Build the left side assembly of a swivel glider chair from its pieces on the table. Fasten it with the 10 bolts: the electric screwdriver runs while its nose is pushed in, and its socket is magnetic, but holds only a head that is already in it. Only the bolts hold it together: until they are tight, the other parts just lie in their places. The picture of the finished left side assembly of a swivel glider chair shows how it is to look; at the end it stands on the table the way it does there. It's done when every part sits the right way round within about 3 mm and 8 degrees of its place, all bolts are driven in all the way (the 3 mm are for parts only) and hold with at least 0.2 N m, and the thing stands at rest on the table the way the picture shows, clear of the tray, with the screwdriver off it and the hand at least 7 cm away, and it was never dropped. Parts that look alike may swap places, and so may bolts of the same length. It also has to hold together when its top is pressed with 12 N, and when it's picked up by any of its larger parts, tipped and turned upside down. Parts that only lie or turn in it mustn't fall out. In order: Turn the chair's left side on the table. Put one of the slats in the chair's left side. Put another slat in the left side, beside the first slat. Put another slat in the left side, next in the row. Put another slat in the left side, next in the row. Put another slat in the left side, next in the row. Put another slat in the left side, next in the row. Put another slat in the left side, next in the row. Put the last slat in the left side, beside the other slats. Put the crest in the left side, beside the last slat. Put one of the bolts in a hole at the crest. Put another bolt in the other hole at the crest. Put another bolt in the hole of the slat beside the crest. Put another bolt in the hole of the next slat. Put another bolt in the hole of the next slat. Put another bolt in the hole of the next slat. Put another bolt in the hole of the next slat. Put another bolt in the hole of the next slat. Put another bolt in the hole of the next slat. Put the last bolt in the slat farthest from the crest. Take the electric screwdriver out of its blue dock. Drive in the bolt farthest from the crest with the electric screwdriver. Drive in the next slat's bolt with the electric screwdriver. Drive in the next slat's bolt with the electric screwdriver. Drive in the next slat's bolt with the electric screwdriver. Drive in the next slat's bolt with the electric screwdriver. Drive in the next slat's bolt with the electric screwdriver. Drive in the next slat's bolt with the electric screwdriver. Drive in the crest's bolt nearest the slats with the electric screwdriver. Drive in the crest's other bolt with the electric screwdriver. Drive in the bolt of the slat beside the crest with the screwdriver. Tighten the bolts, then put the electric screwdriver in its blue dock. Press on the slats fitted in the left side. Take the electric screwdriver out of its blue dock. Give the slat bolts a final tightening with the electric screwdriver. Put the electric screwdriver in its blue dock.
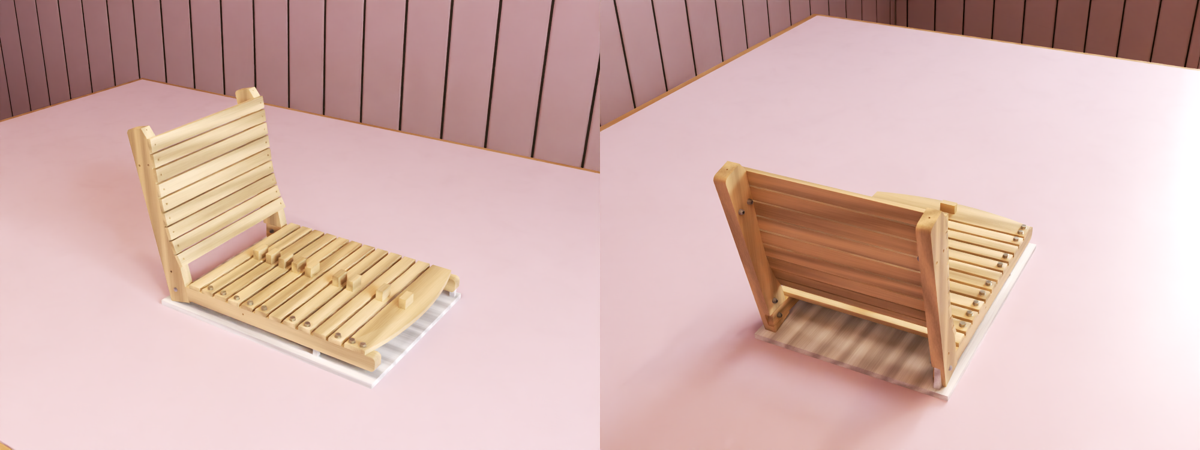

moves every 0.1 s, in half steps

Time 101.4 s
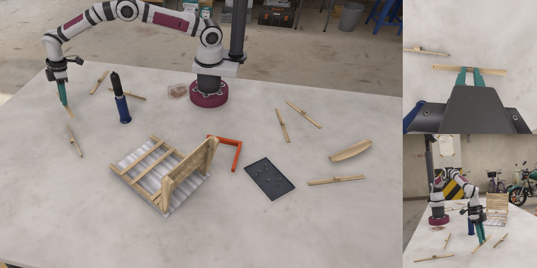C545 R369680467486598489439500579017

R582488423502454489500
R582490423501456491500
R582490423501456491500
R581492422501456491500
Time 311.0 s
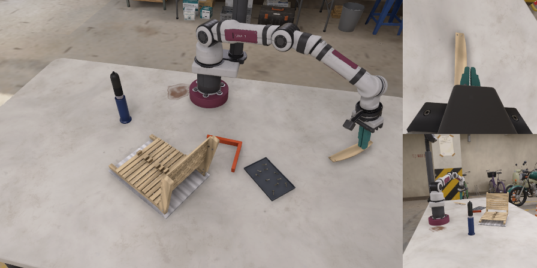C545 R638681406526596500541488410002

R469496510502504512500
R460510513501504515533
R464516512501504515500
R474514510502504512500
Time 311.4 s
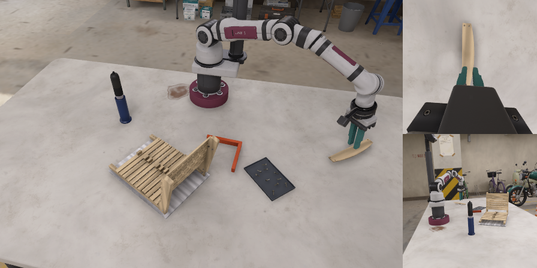C545 R631682408518598500539493408021

R485508506
hold
hold
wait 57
R504504499499500498471
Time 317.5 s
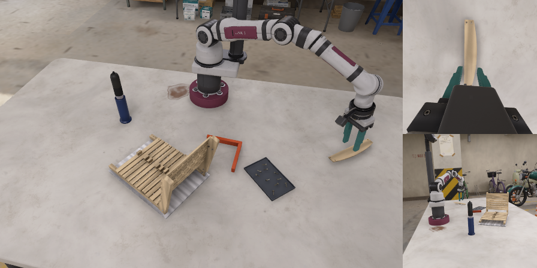C545 R630683409516599501539494408035

R512508493500498494500
R524516491502496489500
R536522488504494483500
R541526489505494481500
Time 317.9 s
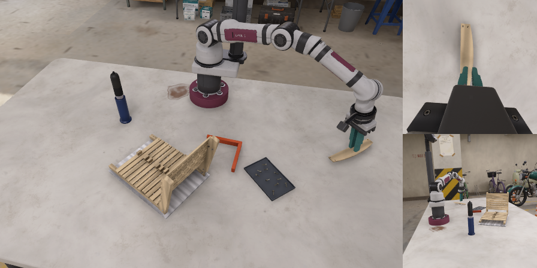C545 R634686407523597502541493409003

R531526490504496483500
R519524493502498489500
R509518495
R504512494
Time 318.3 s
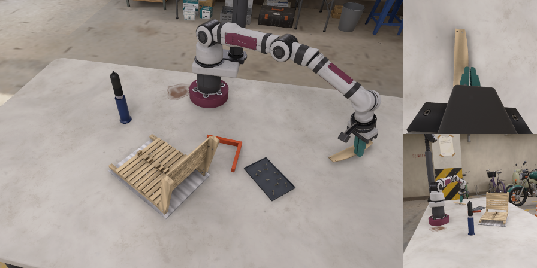C545 R639691406530595505542491410003

R504510494
R504506494
R503494497
R502480495
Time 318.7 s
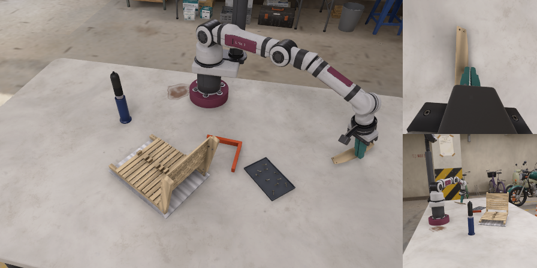C545 R639692405531595505542491410003

R499468496498500501500
R489466500498500505500
R473474508495500510500
R463484514494500513533
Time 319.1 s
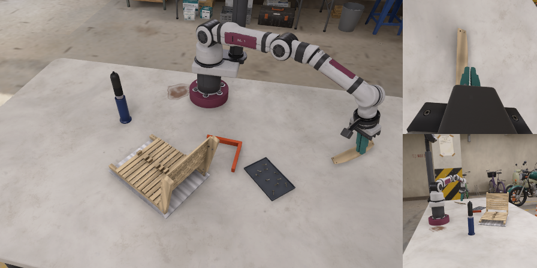C545 R637686405528596503542491410003

R463490516495500510500
R472494511497500508500
R485496506498500505500
hold
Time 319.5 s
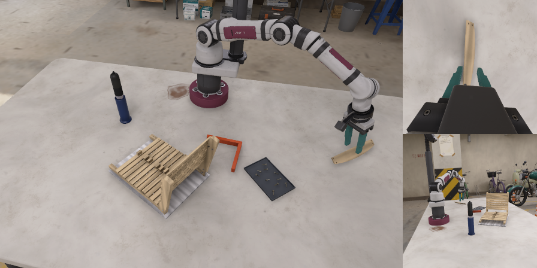C545 R632684407523597500543490410036

hold
hold
hold
hold
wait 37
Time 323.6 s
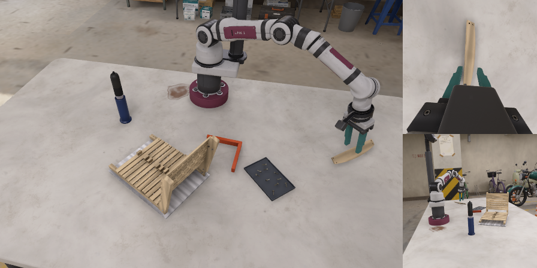C545 R632684407522598500543490410036

R503506501
R504514505
R507522506
R508528505
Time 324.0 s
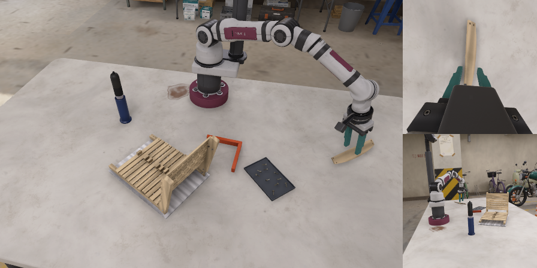C545 R633687408522598500543490410036

R506530504
R503526503
R501518502
R500512500
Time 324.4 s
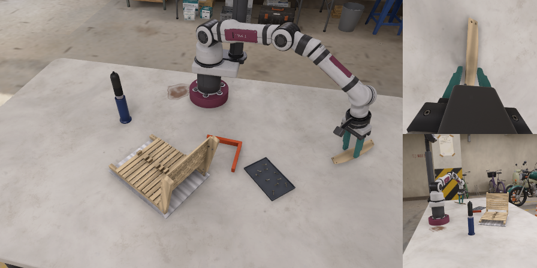C545 R633692409522598500543491410036

hold
hold
R499500498500500500489
hold
R500500500
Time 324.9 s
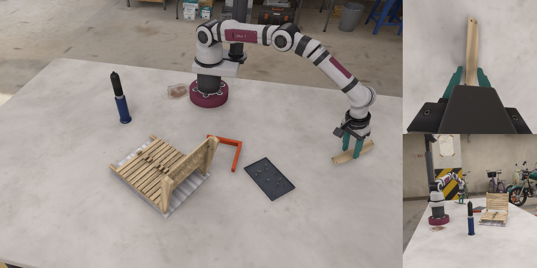C545 R633692408522598500543491410033

hold
R500500500500500500495
R500496500
R498494501500500500495
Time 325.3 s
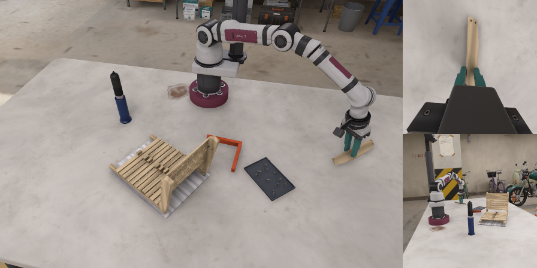C545 R633692409522598500543491410020

R498492501
R500494500500500500495
R500494500501500502496
R500494500501500502497
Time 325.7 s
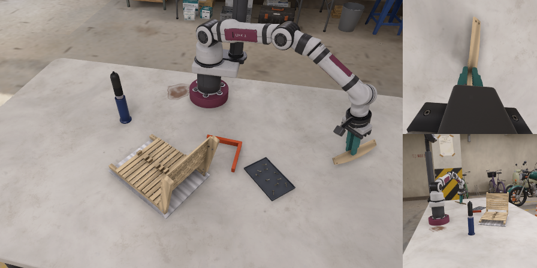C545 R633691409522598500543491410010

R500494500
R500492500500500500489
R500494500
R501500502502500499507
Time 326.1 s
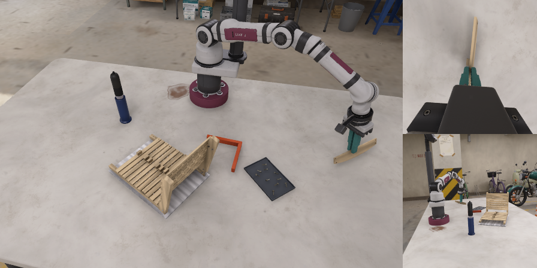C545 R633689408522598500543490410005

hold
R499502503
hold
hold
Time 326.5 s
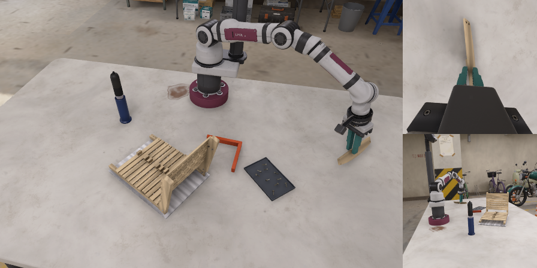C545 R633689408522598500543491410013

R503500497
R506502493500500500503
R507504491
R506504489500500500506
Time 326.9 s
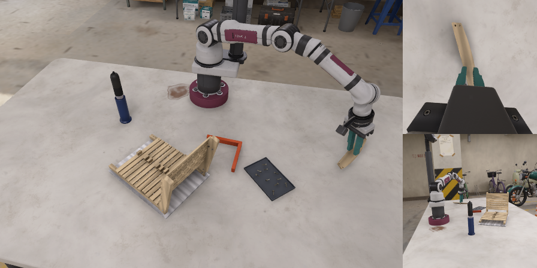C545 R634689407522598501543491410016

R506506489
R505508492500500500506
R504512494
R505516496497500499507
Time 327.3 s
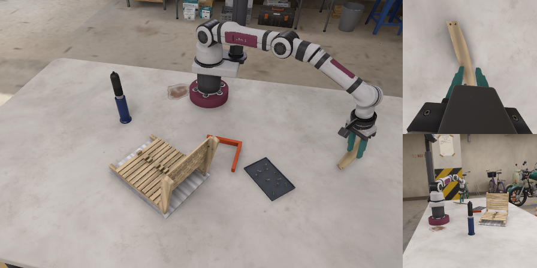C545 R635689406521598501543492410029

R503520497
R504520500499500498505
R506520498
R505510496
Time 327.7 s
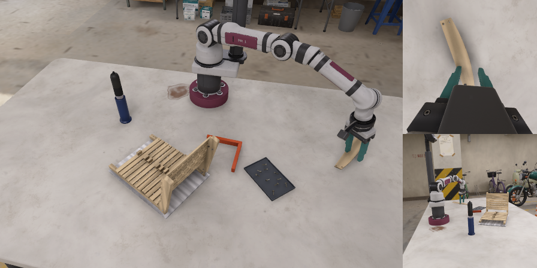C545 R635692405521598501543492410041

R506512493
R507512491
R506512489497500499500
R508514488
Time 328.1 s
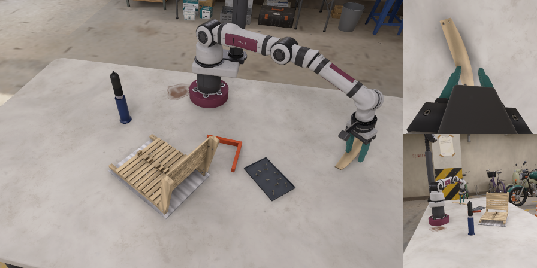C545 R635692405521598502543493410042

hold
hold
hold
hold
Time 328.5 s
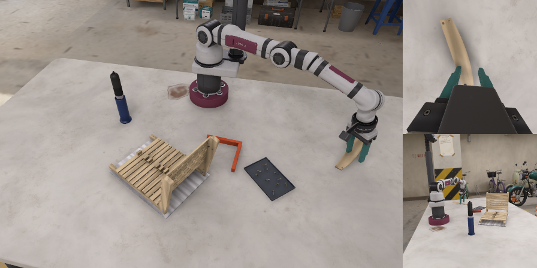C545 R635692404521598502543493410042

hold
R505514492
hold
hold
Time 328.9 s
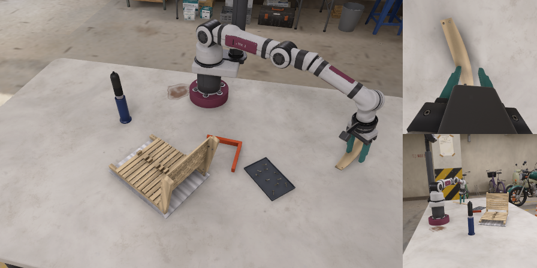C545 R635692404521598502543493410042

hold
hold
hold
hold
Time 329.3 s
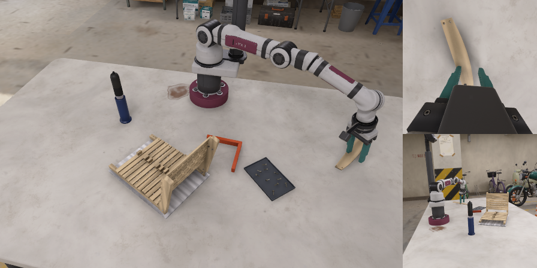C545 R635692404521598502543493410042

hold
hold
hold
hold
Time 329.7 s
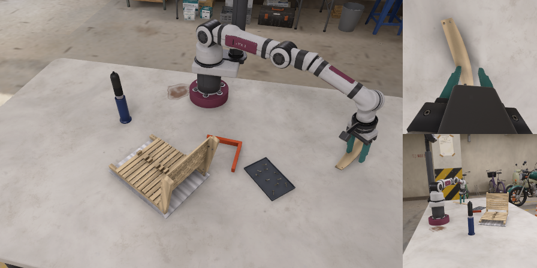C545 R635692404521598502543493410042

hold
hold
hold
hold
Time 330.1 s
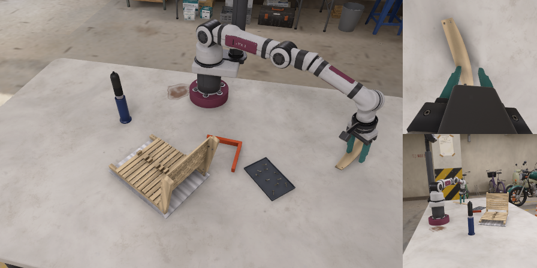C545 R635692404521598502543493410042

hold
hold
hold
hold
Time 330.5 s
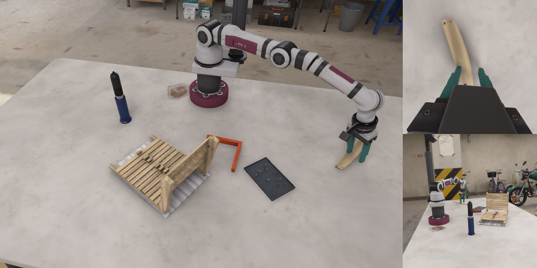C545 R635692404521598502542493410042

hold
hold
hold
hold
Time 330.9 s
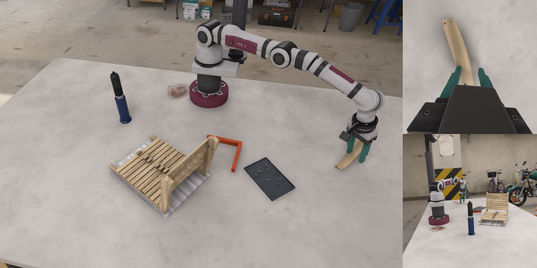C545 R636692404521598502542492410042

hold
hold
hold
hold
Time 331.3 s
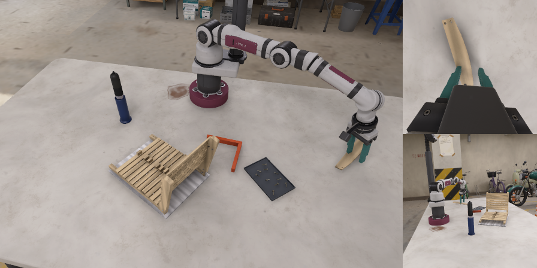C545 R636692404521598502543492410041

hold
hold
hold
hold
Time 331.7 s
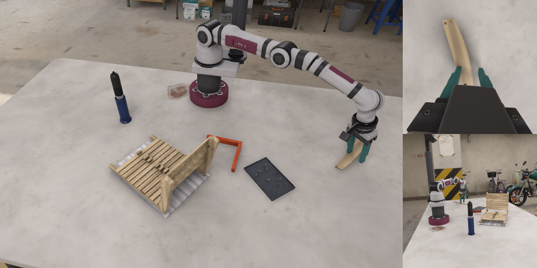C545 R636692404521598502543492410041

hold
hold
hold
hold
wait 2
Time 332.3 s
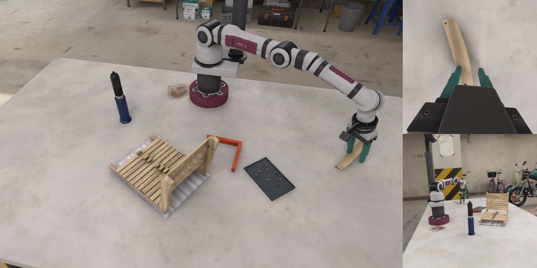C545 R636692404521598501543492410041

hold
hold
hold
hold
hold
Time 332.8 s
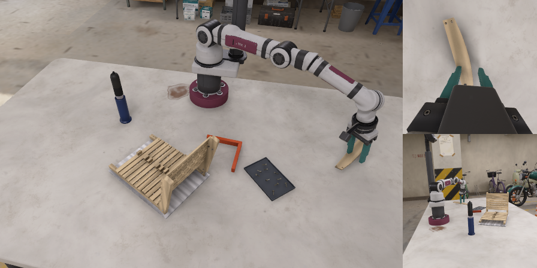C545 R636692404522598501543492410041

hold
hold
hold
hold
